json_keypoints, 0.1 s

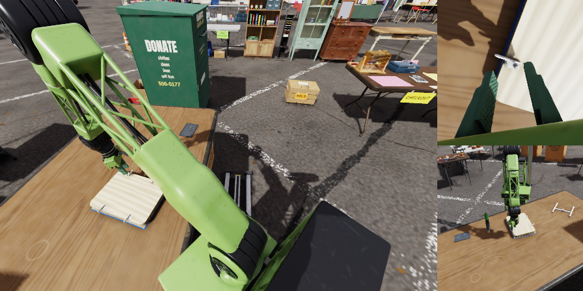R 723 125 72, -11 -11 -99, -90 44 6, 36. Base. Camera -2 139 790, 51 -49 -71, -70 -72 0
{"arm": {"points": [736.5, 137.9, 190.3, 748.0, 112.8, 70.2, 697.7, 137.4, 73.3]}, "base": [0.0, 0.0, 0.000]}

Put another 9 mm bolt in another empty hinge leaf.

{"arm": {"points": [746.2, 111.0, 195.5, 755.0, 98.2, 73.2, 702.6, 116.6, 80.4]}, "base": [-0.1, 0.1, 0.000]}
